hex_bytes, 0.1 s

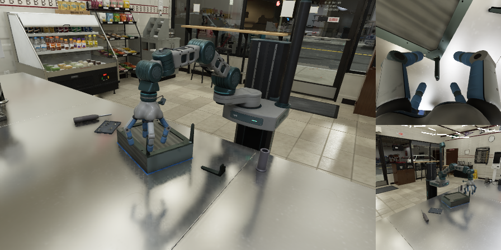R -130 446 825, -3 100 -6, 30 -5 -95, 99, tips 0 -59 158, 59 0 157, 0 59 158, -59 0 158. Base. Camera 1358, 2 41 91, 100 -5 0

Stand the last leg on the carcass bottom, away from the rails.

81580876B7FF8007F15D58007E28008218008008008248007DC800801800800800
